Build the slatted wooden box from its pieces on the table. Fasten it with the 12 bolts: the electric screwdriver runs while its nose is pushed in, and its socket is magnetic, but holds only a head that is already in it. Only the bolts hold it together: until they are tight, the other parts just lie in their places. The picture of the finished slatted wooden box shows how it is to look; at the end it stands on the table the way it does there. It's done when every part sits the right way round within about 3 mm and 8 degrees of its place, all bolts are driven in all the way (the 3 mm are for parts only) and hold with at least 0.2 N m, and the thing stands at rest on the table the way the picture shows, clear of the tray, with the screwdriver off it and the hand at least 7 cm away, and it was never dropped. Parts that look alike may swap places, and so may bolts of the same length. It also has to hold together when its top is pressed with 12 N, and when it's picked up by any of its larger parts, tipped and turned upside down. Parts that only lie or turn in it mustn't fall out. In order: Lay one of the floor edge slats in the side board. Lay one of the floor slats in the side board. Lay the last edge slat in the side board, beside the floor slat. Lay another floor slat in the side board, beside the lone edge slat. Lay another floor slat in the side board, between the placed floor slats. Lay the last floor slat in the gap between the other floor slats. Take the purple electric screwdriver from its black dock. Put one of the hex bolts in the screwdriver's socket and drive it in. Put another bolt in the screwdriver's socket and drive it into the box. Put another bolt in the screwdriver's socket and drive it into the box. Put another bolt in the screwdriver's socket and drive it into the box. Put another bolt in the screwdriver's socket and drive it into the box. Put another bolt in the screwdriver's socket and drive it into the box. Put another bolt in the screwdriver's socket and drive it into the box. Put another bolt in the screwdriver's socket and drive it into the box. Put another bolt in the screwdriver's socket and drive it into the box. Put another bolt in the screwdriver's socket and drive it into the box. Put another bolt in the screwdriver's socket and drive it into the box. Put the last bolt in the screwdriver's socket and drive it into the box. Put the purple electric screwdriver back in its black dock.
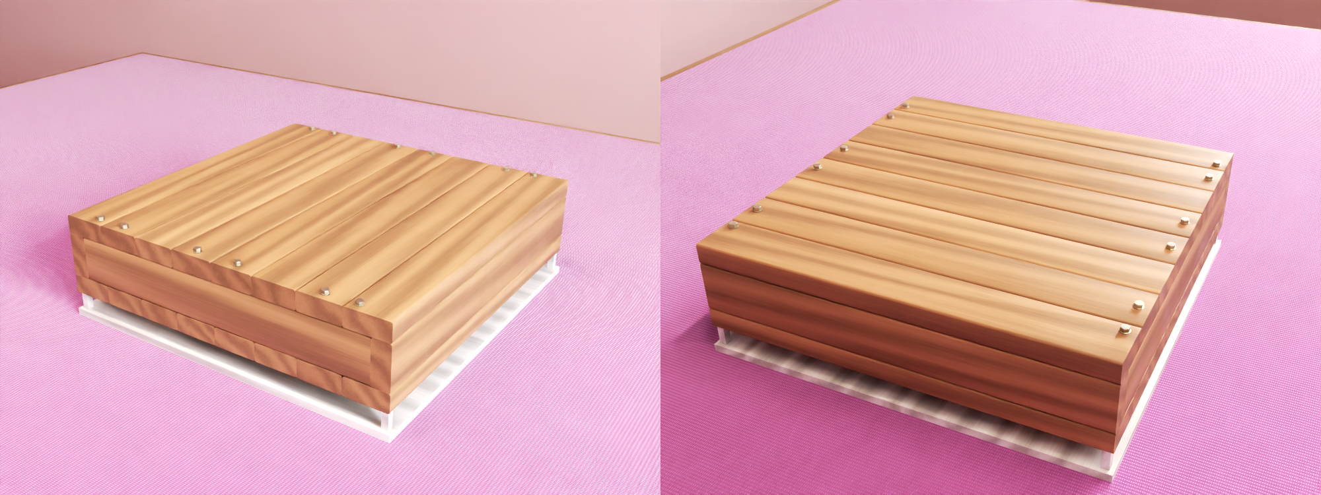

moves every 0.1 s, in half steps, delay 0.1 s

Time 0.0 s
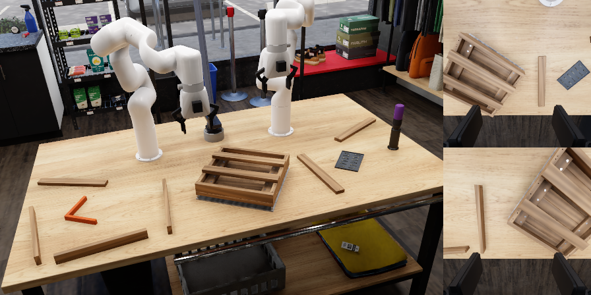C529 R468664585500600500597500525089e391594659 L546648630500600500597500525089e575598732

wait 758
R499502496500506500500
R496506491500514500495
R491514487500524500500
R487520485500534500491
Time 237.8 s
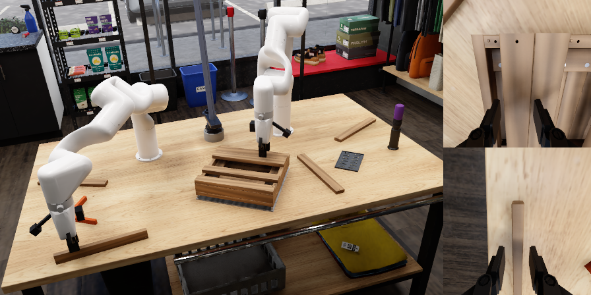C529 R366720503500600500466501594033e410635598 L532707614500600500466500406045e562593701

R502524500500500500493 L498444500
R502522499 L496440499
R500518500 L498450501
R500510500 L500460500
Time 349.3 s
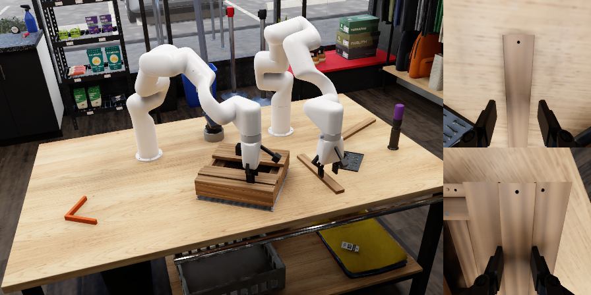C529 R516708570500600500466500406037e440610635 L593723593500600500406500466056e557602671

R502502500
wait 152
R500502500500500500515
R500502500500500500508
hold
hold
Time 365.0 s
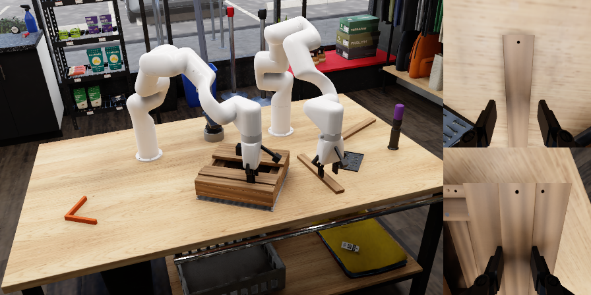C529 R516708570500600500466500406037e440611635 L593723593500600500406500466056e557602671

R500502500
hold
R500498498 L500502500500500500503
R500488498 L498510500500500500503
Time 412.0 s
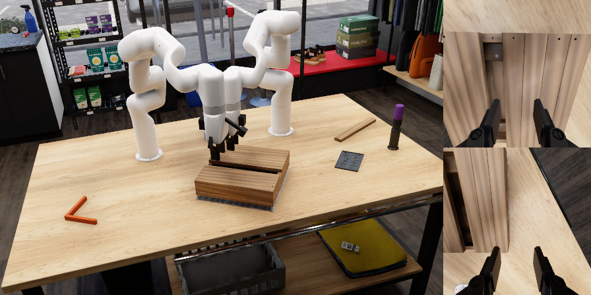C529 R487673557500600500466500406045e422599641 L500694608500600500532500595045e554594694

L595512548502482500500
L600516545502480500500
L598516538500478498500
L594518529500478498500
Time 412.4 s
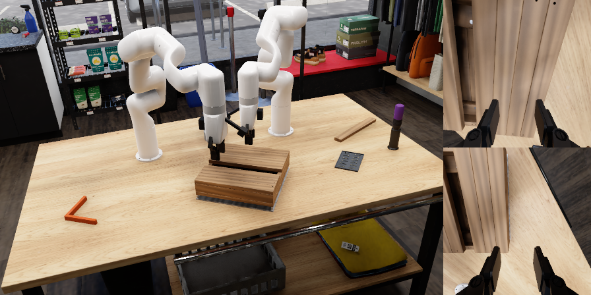C529 R486673557500600500466500406045e422599641 L520693618500600500519500598049e563592708

L598520522500478500500
L605518516500476500504
L610518515500478500500
L610516513500478500500
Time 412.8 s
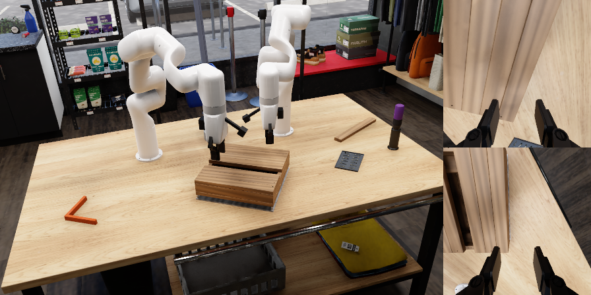C529 R487673557500600500466500406045e422599641 L541697623500600500502500600049e568594717

L612516515500480498500
L603514515500482498500
L605516518500482498500
L609514517500484500500
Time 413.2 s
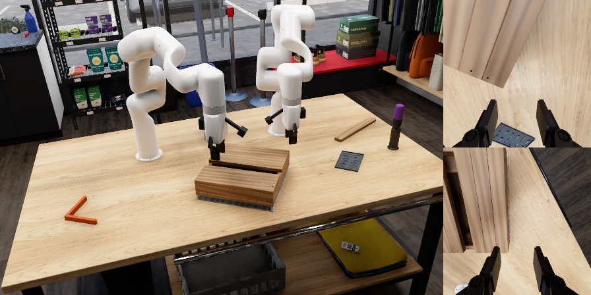C529 R486673557500600500466500406045e422599641 L563701626500600500488500599053e569595723

L606514522500486500500
L604514528500484498500
L601514535500484498500e501502511
L599510541500484498504
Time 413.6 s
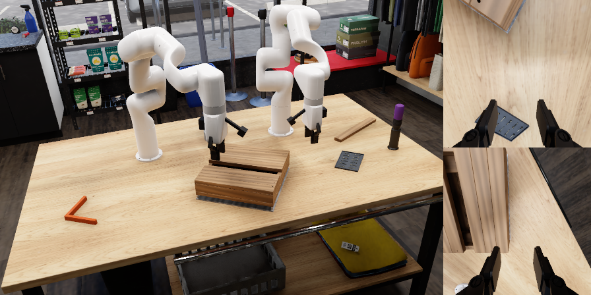C529 R486673557500600500466500406045e422599641 L586704631500600500477500597053e569595724

L597508551500484500500
L587508555500486500500
L588510563500484498500
L581510563500486498500
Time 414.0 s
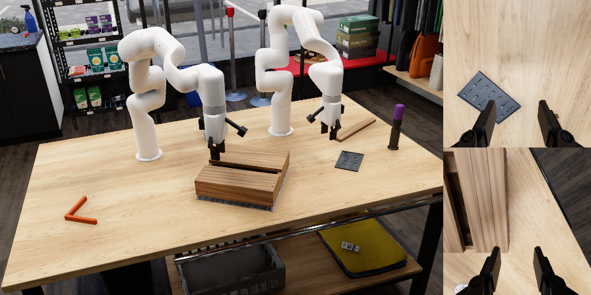C529 R486673557500600500466500406045e422599641 L606706641499600500466500594057e568596727

L580512567500486498500
L578516569500484498500
L570518575500484500503
L566514584500482500500
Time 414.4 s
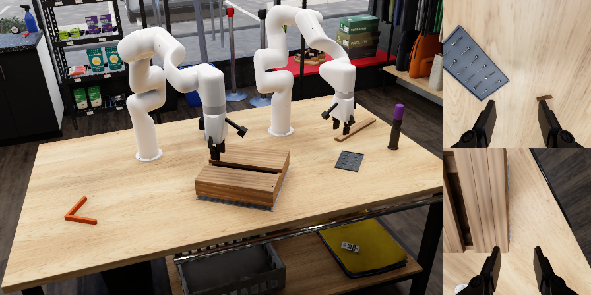C529 R486673557500600500466500406045e422599641 L621708653500600500457500590057e567596729

L558508592500480498500
L549506592500480498495
L543514593500480498500
L535524585500482500500
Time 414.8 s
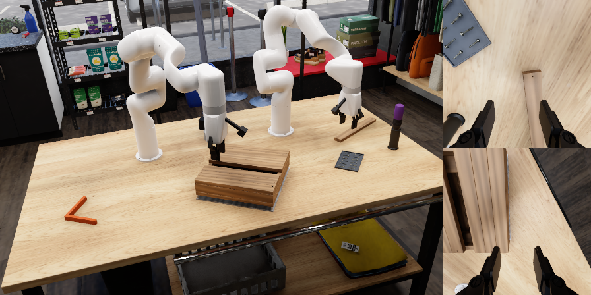C529 R486673557500600500466500406045e422599641 L635711673500600500444500583060e564597731

L523538563502486500500
L517548541500490500500
L508548518500496498500
R500500500 L504538507500498498500
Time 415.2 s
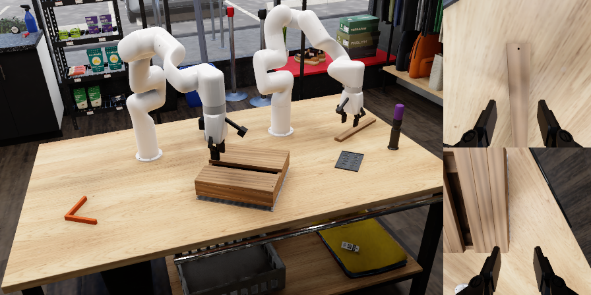C529 R486673557500600500466500406045e422599641 L640718687499600500436500577055e566596727

L502524500
hold
L500502498
hold
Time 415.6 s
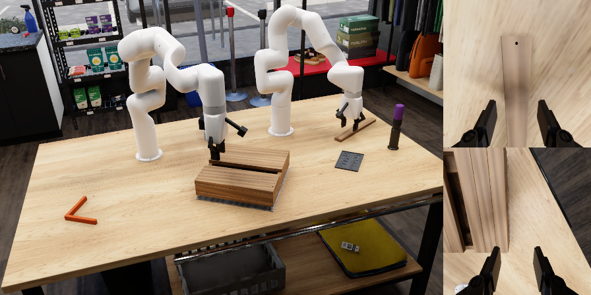C529 R487673557500600500466500406045e422599641 L641723689500600500435500576055e570594721

hold
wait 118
L500500500500500500503
L500506500500500500503
L500516500500498500493
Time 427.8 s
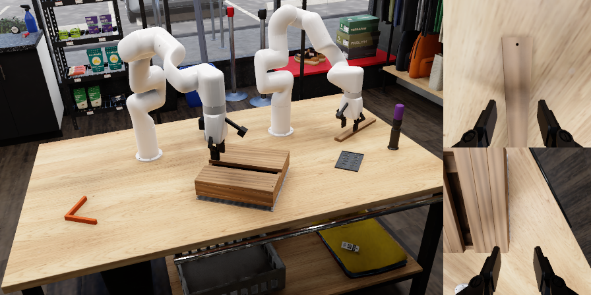C529 R486673557500600500466500406045e422599641 L641723688500600500435500576055e570594721

L498520500
L500520500
L502514500
L501508502
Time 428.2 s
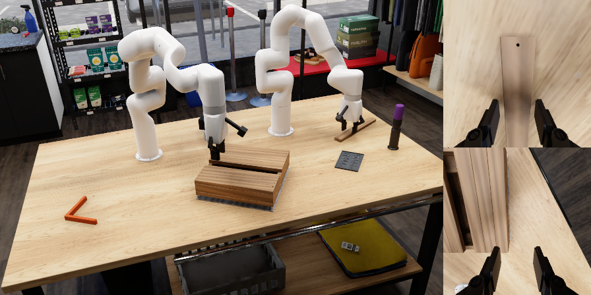C529 R487673557500600500466500406045e422599641 L641727688500600500434500576048e572594715

L504504501
hold
L500502500
hold
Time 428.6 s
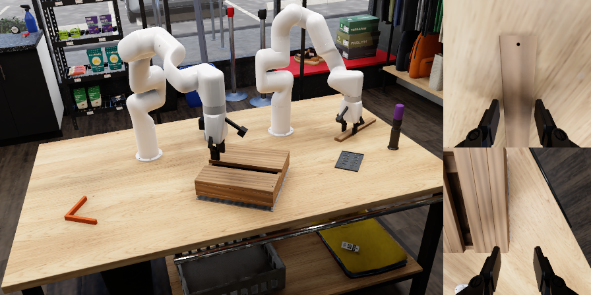C529 R486673557500600500466500406045e422599641 L641728688500600500434500575048e573594712

hold
L500500500500500500460
L500500500500500500460
L500500500500500500460
L500500500500500500460
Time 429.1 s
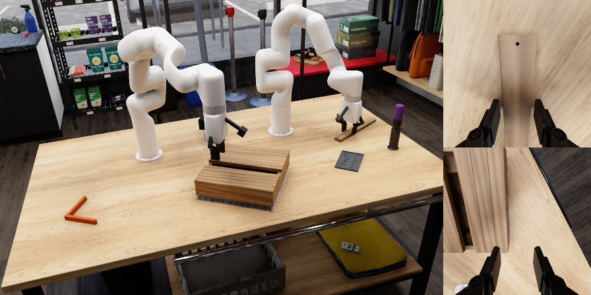C529 R486673557500600500466500406045e422599641 L641728688500600500434500575043e573594712

L500500500500500500490
L500500500500500500490
L500500500500500500490
hold
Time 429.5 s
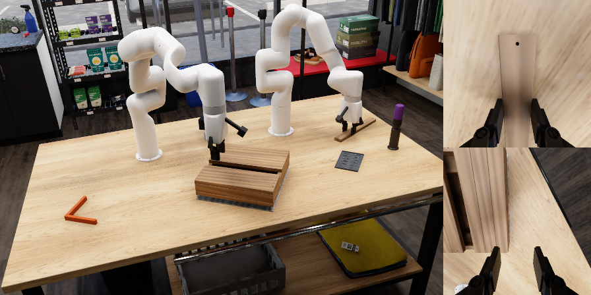C529 R486673557500600500466500406045e422599641 L641728688500600500434500576037e573594712

hold
hold
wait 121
R496498499 L500496500
R485492494 L498484500
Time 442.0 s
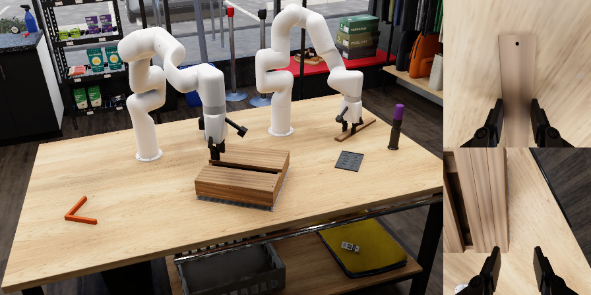C529 R486673557500600500466500406045e422599641 L641728688500600500434500576037e573594712

R468482488 L497468497
R447470481 L498450491503498503500
R432462475 L496438483507494506500
R421454468 L492434467511488513500
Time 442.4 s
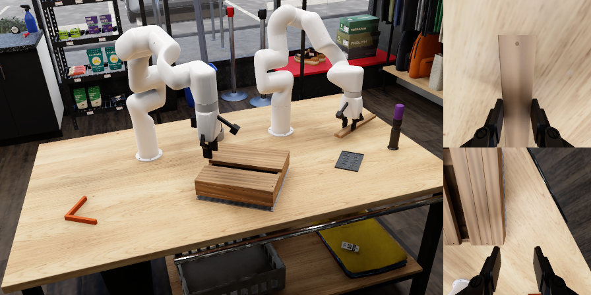C529 R478669554500600500466500406045e420598642 L641721687499600501434499575037e569594722

R417452467 L483436451516482518500
R423456469 L476440432521478524500
R433464471 L468446422524474529500
R451472480 L461448423526474529500
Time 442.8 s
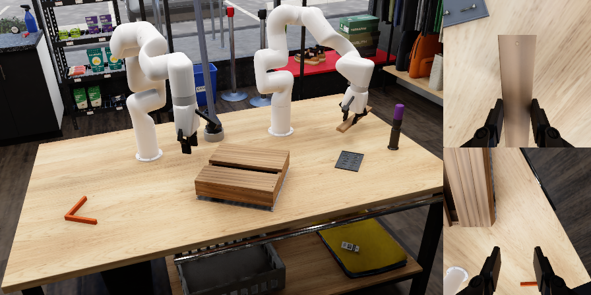C529 R462660548501600500466500406045e415597643 L637708677486598511425482563037e568594722

R466478486 L453448423528476528500
L448446425529476524500
L441446422529476524500
R502502500 L440450427531476524500
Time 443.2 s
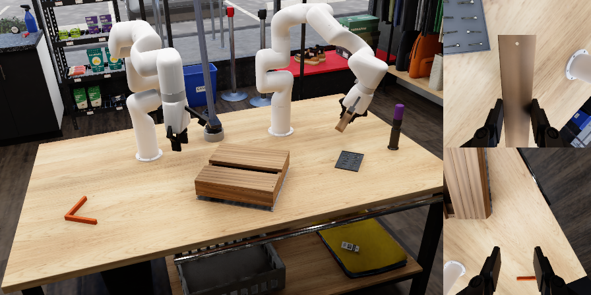C529 R456656545501600500466500406045e414597643 L628697662466591525420458543037e572593705

L435452428533478525500
L432450432534478523500
R500500500 L432446440534480521500
L431444446536480521500
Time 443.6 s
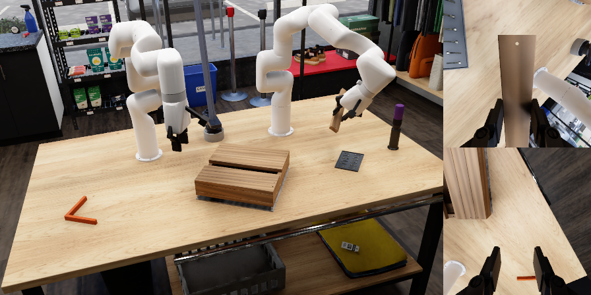C529 R457656545500600500466500406045e414597643 L615687648449577537422440518037e572596688

L430444450536482521500e498528425
L439454456535484519500
L446462460529486515500
L460472472522490512500
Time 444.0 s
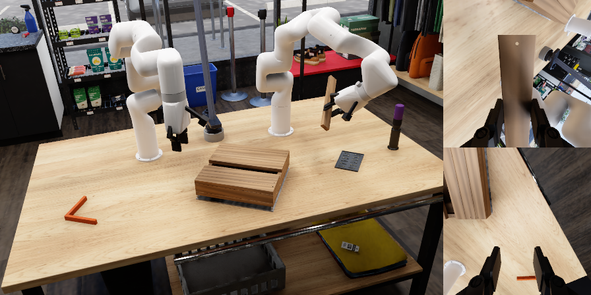C529 R456656545500600500466500406045e414597643 L602676638435560547429430492037e572600675

L474480481514494510500
L486490490
L495498497
hold
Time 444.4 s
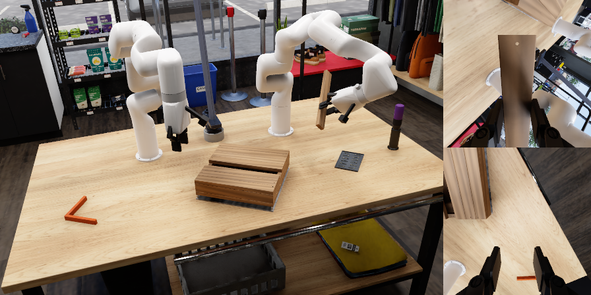C529 R456656545500600500466500406045e414597643 L597673635431553549433427484037e572603669

hold
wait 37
L493502496498502500500
L482504491492506500500
L461508484482512500500
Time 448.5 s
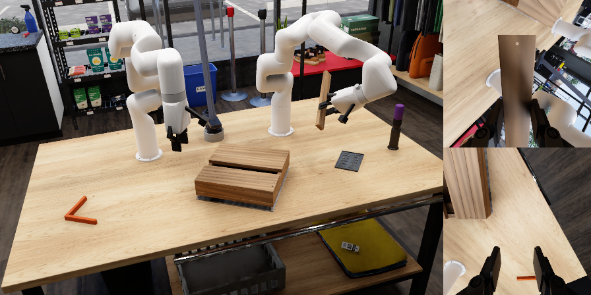C529 R456656545500600500466500406045e414597643 L596673635431553549433427485037e572603670

L444514478473518500500
L429518472465522500500
L415520471459526498500
L407520469455530499500
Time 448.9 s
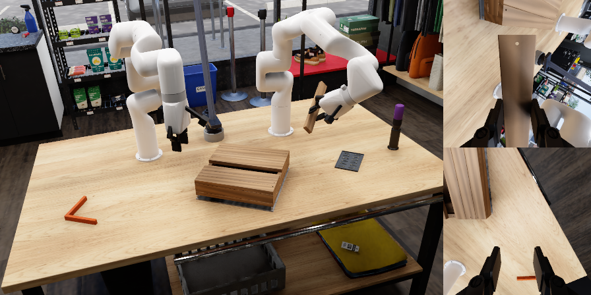C529 R457656545500600500466500406045e414597643 L584677630437563546433426510037e568599677

L405524468455534497500
L413524470458534496500
L407522467458536496500
L405522466460538494500
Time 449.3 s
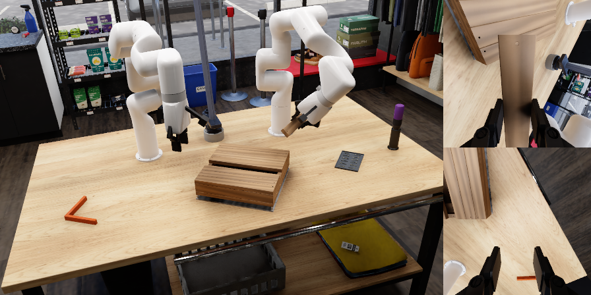C529 R457656545500600500466500406045e414597643 L565682623448577538440436547037e566594691

L406518464460540494500
L406514464463540493500
L406514464465540491500
L406518464467542490500
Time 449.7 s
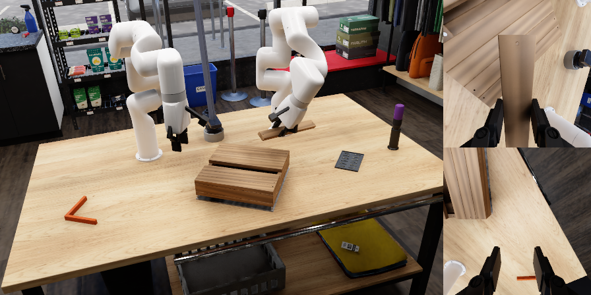C529 R457656545500600500466500406045e414597643 L547685617460586530454452575037e564593697

L406518462467544490500
L410520463470544488500
L406524462470546487500
L406526464475546486500
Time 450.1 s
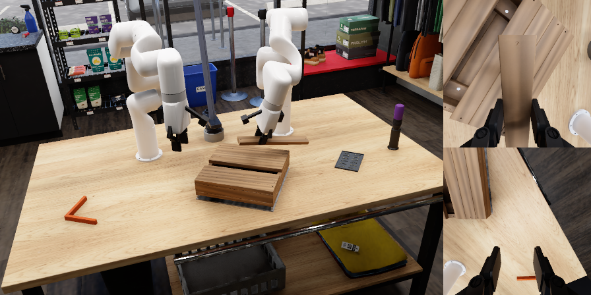C529 R457656545500600500466500406045e414597643 L526690609476595519482476595037e560593696

L406524462475546486500
L408520463477546484500
L406514464478546482500
L416518471481540485500
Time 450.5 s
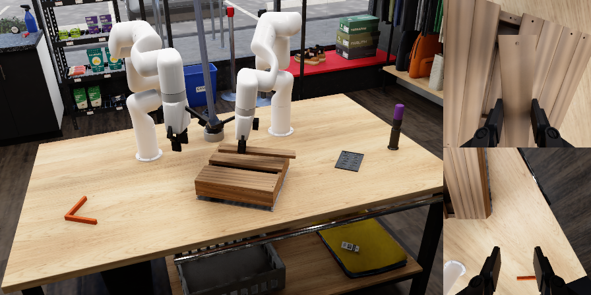C529 R457656545500600500466500406045e414597643 L506694601491599509513492599037e553595689

L433528477484532488500
L465536485492520492500e466514479
L482534491
L493524494
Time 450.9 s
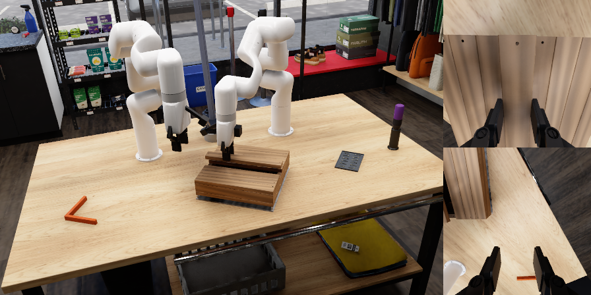C529 R457656545500600500466500406045e414597643 L494700598500600501533499594037e545598683

L500512498498500500500
hold
L500498500
hold
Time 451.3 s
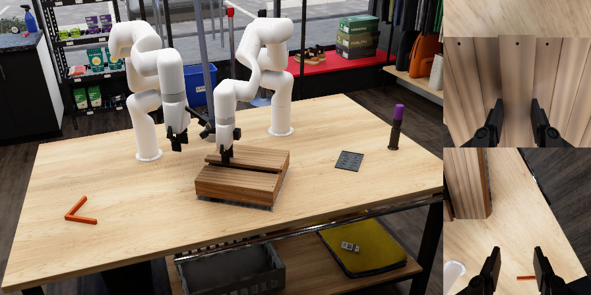C529 R456656545500600500466500406045e414597643 L494703597500600500533500594037e544599682

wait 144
L500502500
L501508502
L501512504
L499512504
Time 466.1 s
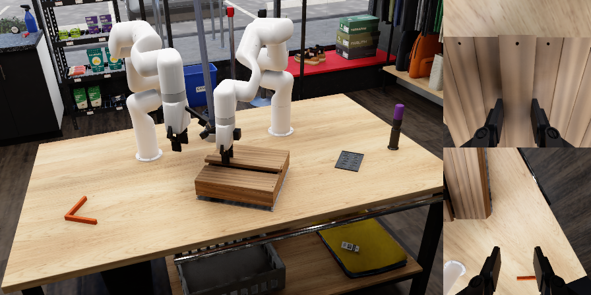C529 R457656545500600500466500406045e414597643 L494703597500600500533500594037e543599682

L500508502
L500508502
L500508500
L500508498
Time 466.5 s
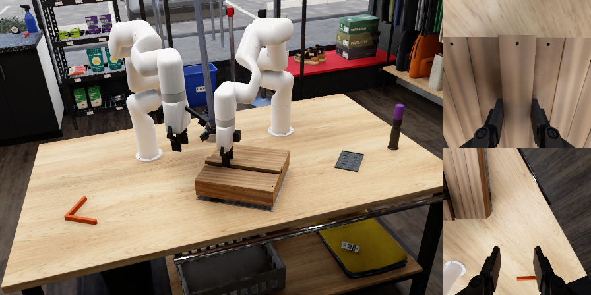C529 R457656545500600500466500406045e414597643 L494705598500600500533500594037e543599681

L502508500
L504508501
L501506502
L500506502
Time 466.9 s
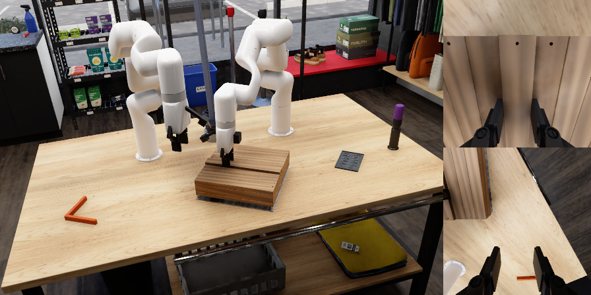C529 R456656545500600500466500406045e414597643 L494707598500600500534500594037e543600681

L500506502
hold
L502504500
hold
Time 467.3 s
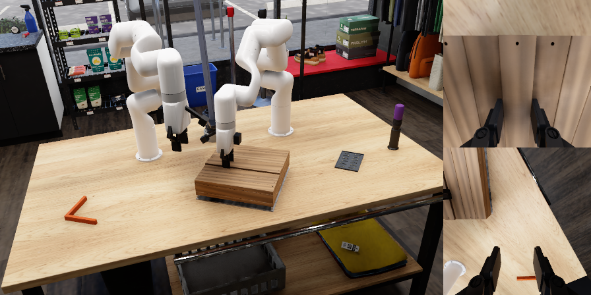C529 R457656545500600500466500406045e414597643 L494708598500600500534500594037e542600680

hold
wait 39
L502504500500500500515
L502504500500500500508
hold
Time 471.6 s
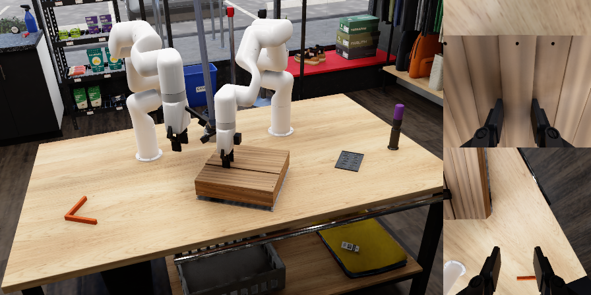C529 R456656545500600500466500406045e414597643 L494708598499600500534500594037e543600680

hold
L500500500
L500490502
L500474502
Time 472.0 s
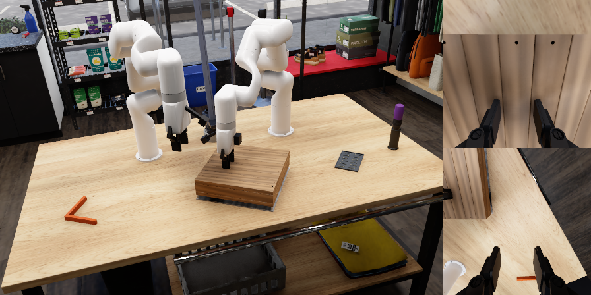C529 R457656545500600500466500406045e414597643 L495708598500600500534500594045e543600680

L496446499500500500500
L499424496500498500500
L521422489495494505500
L549438483492488508504
